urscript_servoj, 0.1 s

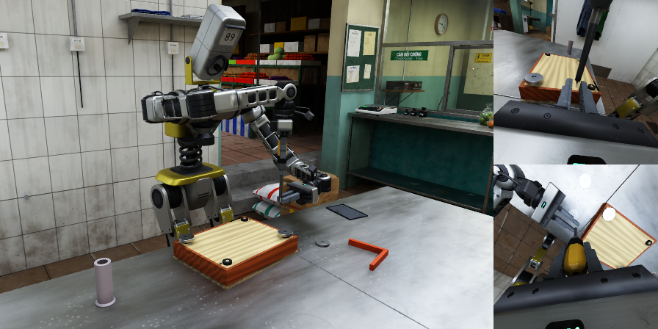R joints 98 8 -85 84 -83 96 32, 428 30 297, 0 1 -100, 71 -70 0, 31. L joints 25 24 -31 75 -63 76 -92, 430 40 131, -12 -99 -11, -99 12 0, 15. Torso joints 435. Base. Camera 1262 -963 587, -69 68 -25, 70 71 2
servoj([1.7031, 0.1416, -1.4865, 1.4735, -1.4536, 1.6818, 0.5577]) # right
rq_move(183) # right
servoj([0.4405, 0.4237, -0.5467, 1.3042, -1.1003, 1.3318, -1.6010]) # left
rq_move(221) # left
set_torso([0.435])
set_base([0.000, 0.000, 0.0000])

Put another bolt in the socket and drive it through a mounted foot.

servoj([1.7236, 0.1379, -1.4714, 1.4617, -1.4368, 1.7017, 0.5538]) # right
rq_move(255) # right
set_base([0.000, 0.000, 0.0001])
